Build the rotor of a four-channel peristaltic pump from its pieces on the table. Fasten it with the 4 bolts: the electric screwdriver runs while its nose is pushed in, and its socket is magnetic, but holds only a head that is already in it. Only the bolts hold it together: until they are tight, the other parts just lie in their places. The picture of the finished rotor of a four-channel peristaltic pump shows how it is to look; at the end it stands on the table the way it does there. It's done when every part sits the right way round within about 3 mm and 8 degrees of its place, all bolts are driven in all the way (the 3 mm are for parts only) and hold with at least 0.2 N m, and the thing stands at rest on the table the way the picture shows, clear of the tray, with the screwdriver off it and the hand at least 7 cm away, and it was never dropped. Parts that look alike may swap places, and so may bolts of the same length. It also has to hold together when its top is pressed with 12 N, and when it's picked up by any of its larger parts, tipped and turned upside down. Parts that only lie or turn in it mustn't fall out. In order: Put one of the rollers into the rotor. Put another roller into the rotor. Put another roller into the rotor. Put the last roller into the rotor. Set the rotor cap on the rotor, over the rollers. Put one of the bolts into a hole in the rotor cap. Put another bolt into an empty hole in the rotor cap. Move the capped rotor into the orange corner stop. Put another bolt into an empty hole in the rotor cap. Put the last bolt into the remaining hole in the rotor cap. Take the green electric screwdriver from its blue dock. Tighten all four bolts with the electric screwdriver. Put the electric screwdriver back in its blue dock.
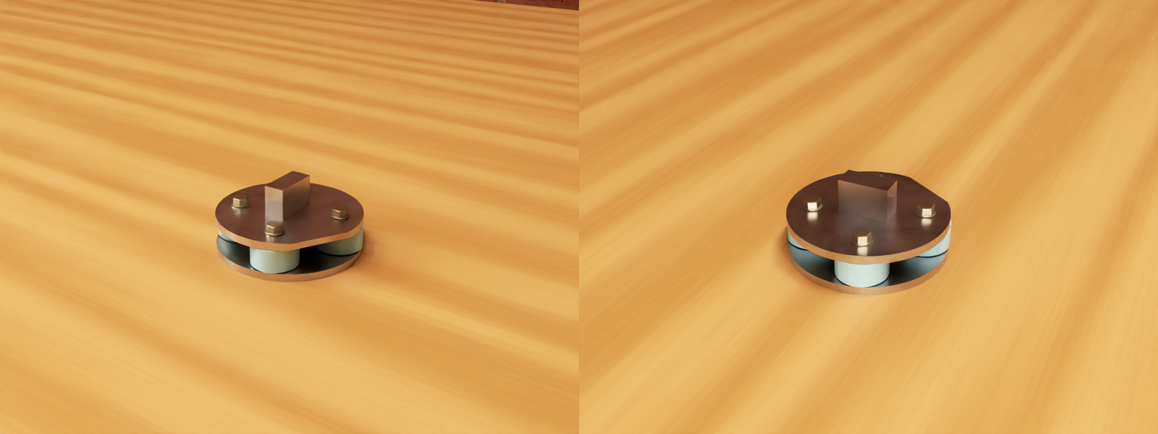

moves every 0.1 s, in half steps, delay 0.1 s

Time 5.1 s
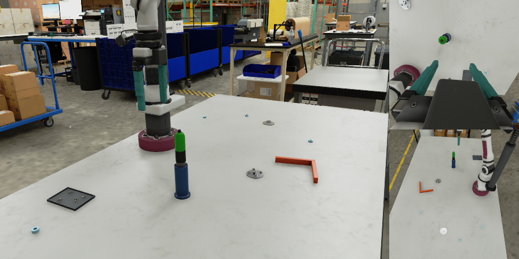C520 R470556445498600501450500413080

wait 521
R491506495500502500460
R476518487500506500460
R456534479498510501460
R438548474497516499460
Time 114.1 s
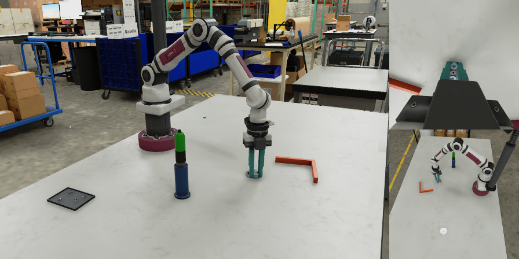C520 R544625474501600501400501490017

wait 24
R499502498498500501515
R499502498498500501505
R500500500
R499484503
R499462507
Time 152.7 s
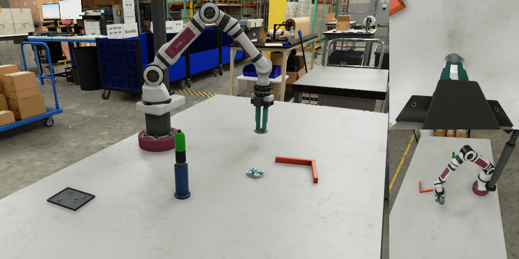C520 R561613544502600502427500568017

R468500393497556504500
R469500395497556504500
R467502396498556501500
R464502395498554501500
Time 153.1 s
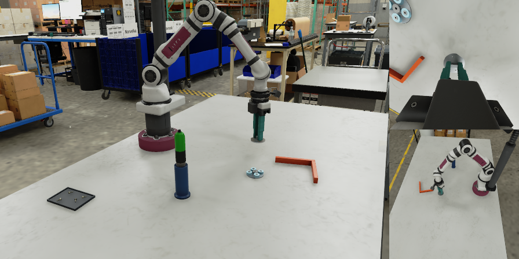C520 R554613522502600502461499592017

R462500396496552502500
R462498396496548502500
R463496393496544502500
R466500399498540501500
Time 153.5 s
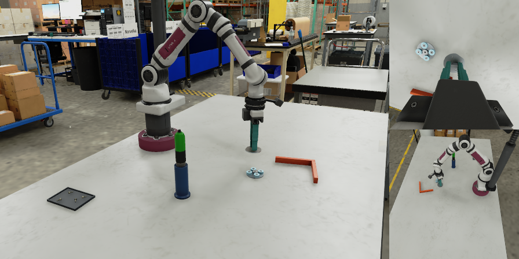C520 R547613500502600501497499600017

R469506409498534501500
R475514432496524502500
R484524459496514500500
R492522479497506499500
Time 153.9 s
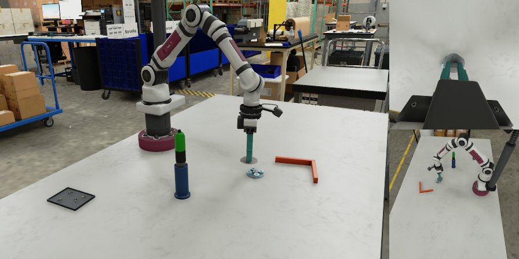C520 R541615483502600500519500598017

hold
R499502498
hold
hold
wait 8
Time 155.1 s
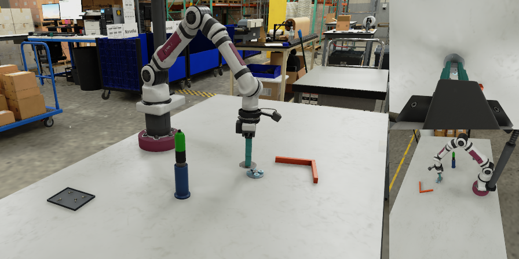C520 R540617481502600499521500598017

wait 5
R506504499
R520514495
R532524493
R531524496
R517512498
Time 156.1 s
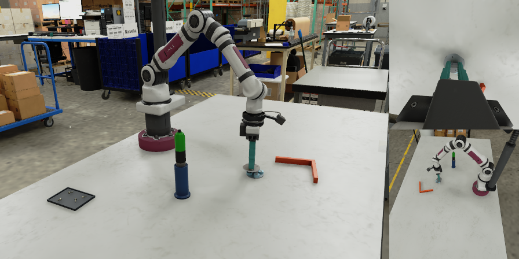C520 R544620480502600500521500598017

hold
R500500500500500500500
hold
hold
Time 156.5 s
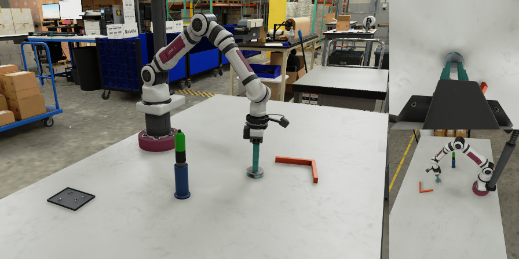C520 R546621480502600499521500598017

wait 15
R499502498
R499504498
hold
hold
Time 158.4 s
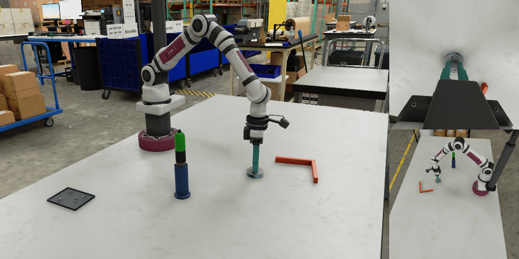C520 R546622480502600499521500598017

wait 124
R500500500500500500514
R500500500500500500510
hold
hold
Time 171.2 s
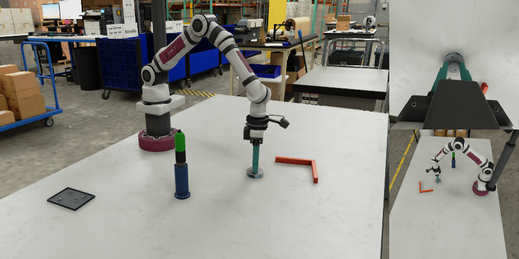C520 R546622480502600499521500598027

R500492500
R500468500
R484452499500498500500
R446456495501494502500
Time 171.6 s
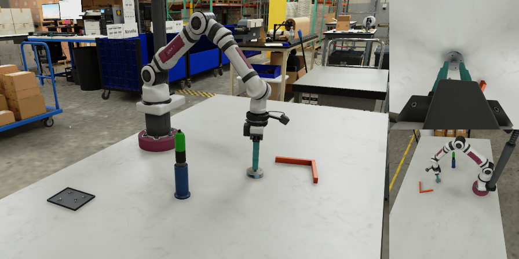C520 R546617480502600499520500598027

R412468494499492503484
R398480492499490503500
R395488491500488504500
R392496488500488504500
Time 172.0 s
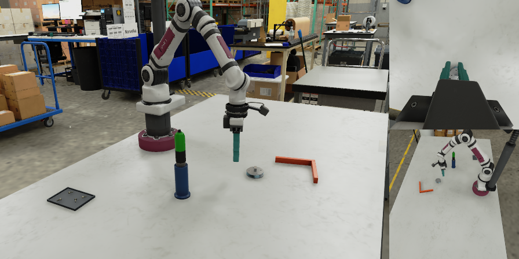C520 R527611479502600499514501599012

R389498488500488504500
R386498489500486504500
R386498491500484504500
R388498490499484507500
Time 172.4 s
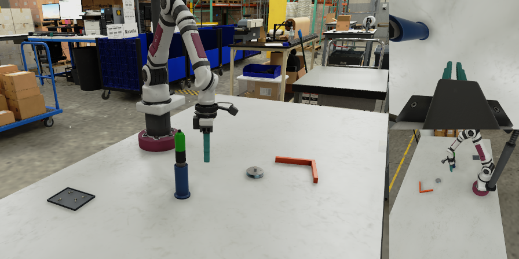C520 R503611476501600498504501600011

R389498488499484507500
R389498483498484505500
R393500481501484506500
R393498477501484506500
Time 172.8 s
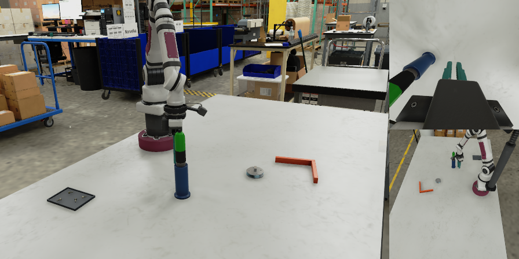C520 R479610473500600498492502600011

R392498475499484507500
R391498473499484507500
R392498471499484507500
R393496468498484505500
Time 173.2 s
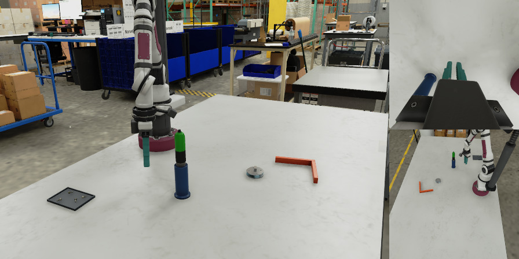C520 R456610468498600498480502598011

R396498464499484507500
R396500460499484507500
R397502459499486507500
R396502460498486505500
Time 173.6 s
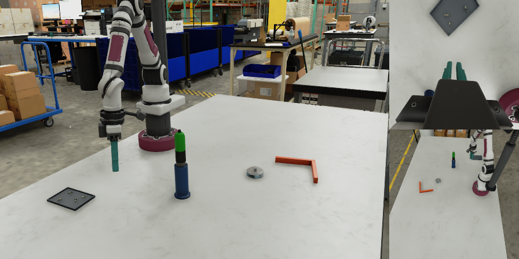C520 R433609460496600497469502595011

R394500461498486505500
R392500462500488504500
R396504464500490504500
R405510466498490505500
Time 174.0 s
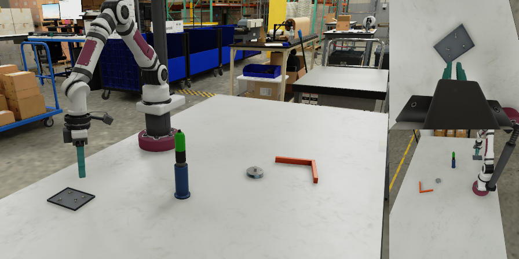C520 R411609452495600497460501592011

R423520471498492505500
R453528481
R480528490499498503500
R493516495
